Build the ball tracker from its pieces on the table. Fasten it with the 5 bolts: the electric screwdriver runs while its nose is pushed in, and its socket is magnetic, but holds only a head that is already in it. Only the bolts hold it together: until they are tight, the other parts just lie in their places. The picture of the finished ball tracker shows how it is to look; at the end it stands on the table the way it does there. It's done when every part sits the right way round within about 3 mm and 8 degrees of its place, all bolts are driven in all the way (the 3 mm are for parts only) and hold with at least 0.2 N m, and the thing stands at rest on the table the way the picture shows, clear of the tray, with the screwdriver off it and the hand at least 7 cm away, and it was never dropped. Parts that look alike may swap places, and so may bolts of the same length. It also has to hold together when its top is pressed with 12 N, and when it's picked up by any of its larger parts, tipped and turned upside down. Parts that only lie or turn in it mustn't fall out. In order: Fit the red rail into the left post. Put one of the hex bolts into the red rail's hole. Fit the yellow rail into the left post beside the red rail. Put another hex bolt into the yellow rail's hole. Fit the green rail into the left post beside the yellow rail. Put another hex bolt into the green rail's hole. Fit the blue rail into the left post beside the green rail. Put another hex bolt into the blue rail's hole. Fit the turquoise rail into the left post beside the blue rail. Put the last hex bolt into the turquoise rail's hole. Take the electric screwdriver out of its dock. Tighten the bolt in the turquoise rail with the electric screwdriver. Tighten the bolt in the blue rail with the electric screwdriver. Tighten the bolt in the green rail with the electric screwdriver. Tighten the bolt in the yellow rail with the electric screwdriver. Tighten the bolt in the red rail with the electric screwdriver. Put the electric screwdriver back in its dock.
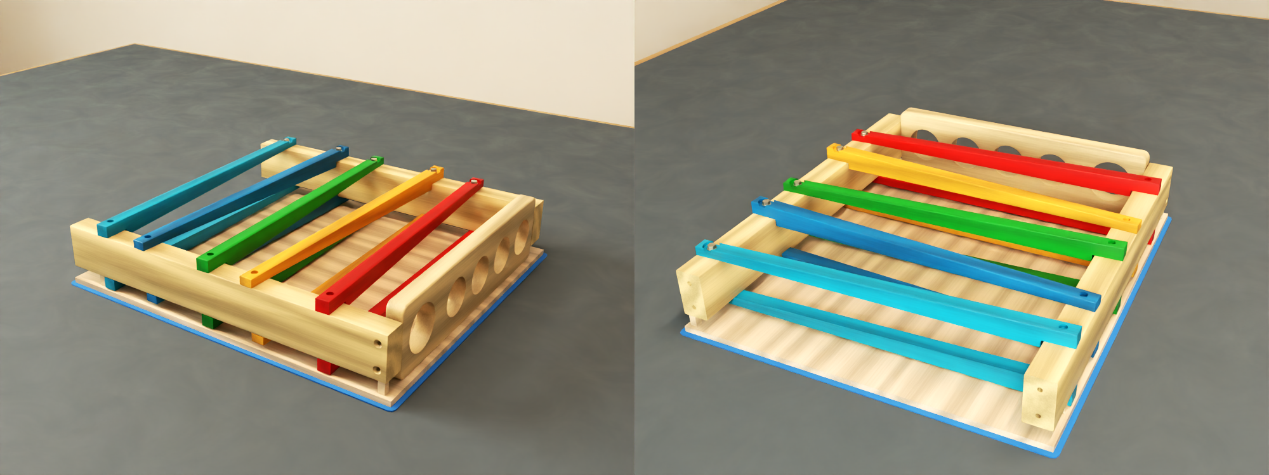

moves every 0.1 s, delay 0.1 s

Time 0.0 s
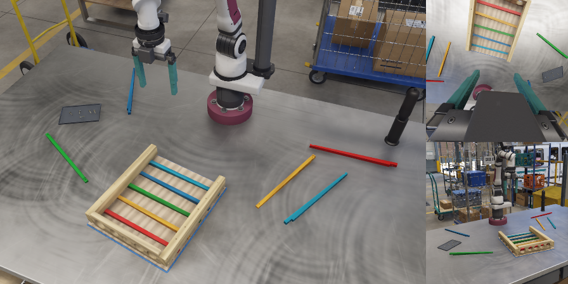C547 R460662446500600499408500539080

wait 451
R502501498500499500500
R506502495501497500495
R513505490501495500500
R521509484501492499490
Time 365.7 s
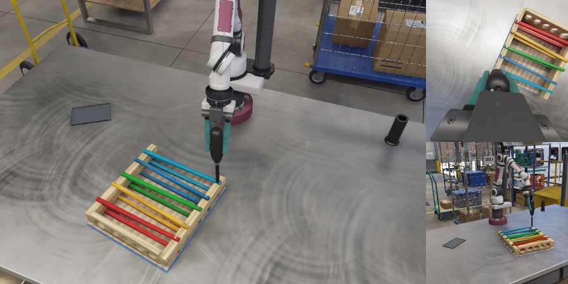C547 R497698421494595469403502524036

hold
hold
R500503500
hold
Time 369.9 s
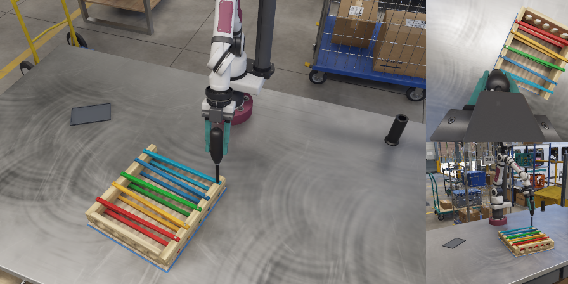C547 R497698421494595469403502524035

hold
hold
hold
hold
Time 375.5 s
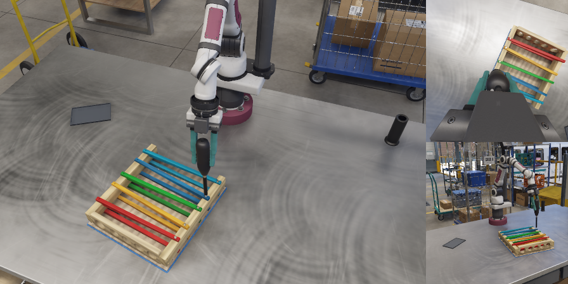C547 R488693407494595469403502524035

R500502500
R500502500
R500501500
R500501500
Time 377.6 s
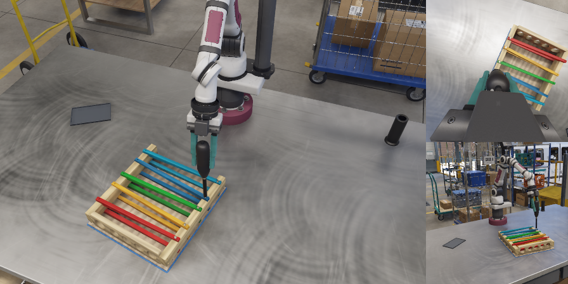C547 R488695407494595468403502524035

hold
R501504501
hold
hold
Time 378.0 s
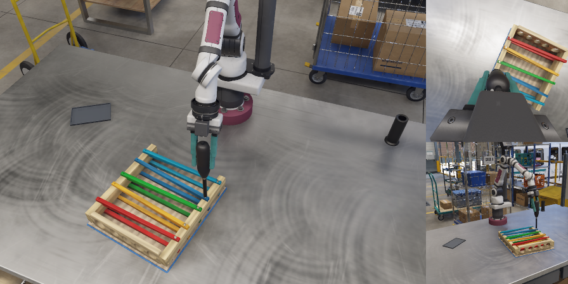C547 R488696407493595468403501524035

hold
hold
hold
hold
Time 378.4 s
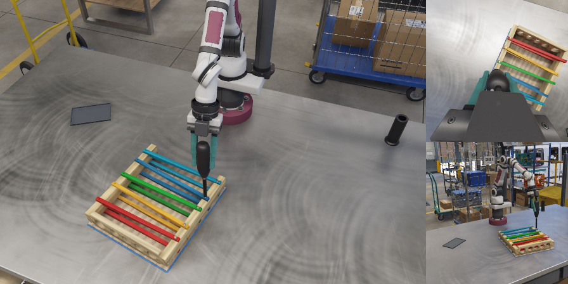C547 R488696407493595468403501524035

hold
hold
R500505501
hold
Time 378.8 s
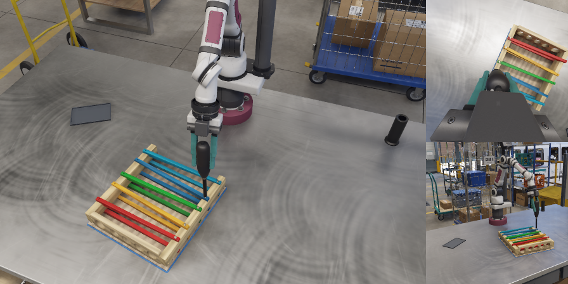C547 R488696407493595468403501524035

hold
hold
R501505500
hold
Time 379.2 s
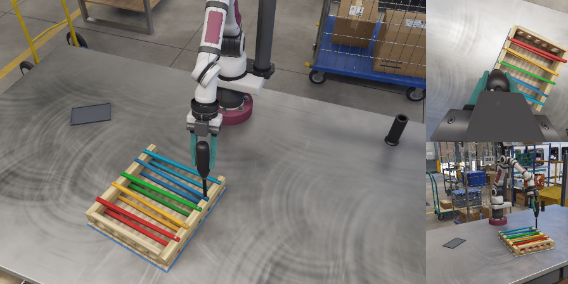C547 R488696407494595468403502524035

hold
hold
hold
hold
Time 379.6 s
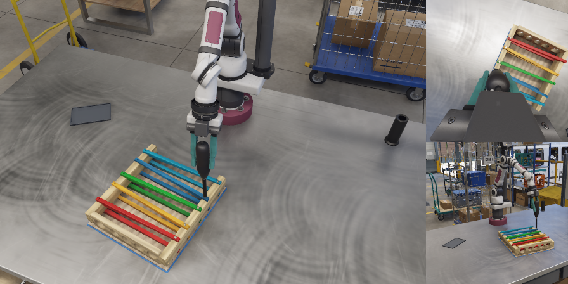C547 R488696407493595468403501524035

R502506501
hold
R501506501
hold
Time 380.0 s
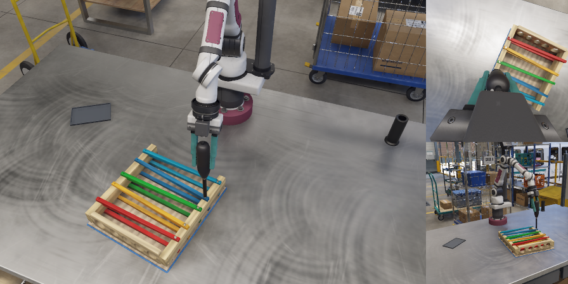C547 R488696407493595468403501524035

hold
hold
R501507501
hold
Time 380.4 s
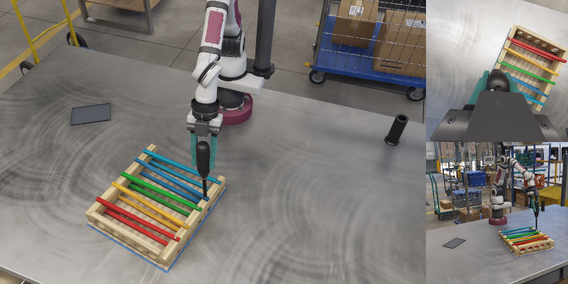C547 R488696407493595468403501524035

hold
hold
R501508501
hold
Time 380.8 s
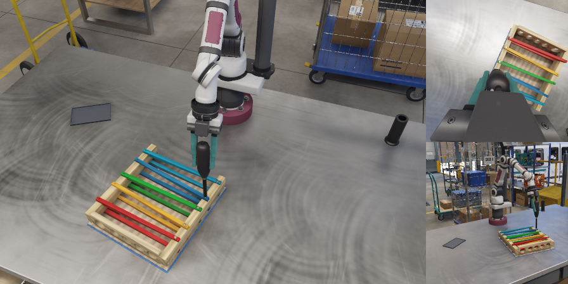C547 R488696407493595468403501524035

R500499500500500500500
R501499500501500499500
hold
hold
